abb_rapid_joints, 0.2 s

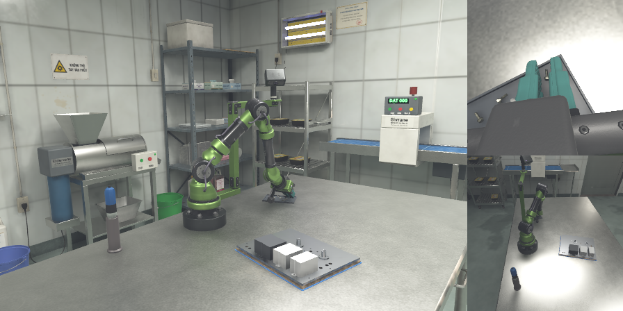R joints -51 40 21 127 -13 -39 2, 93 476 782, -6 80 -60, 100 8 0, 14. Camera 948 -901 1259, -65 74 -18, 75 66 -2
MoveAbsJ [-51.2,39.8,21.1,127.1,-12.6,-39.0,2.1], vmax, fine, tool0;
g_MoveTo 13.6;

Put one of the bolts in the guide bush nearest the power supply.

g_MoveTo 0.0;
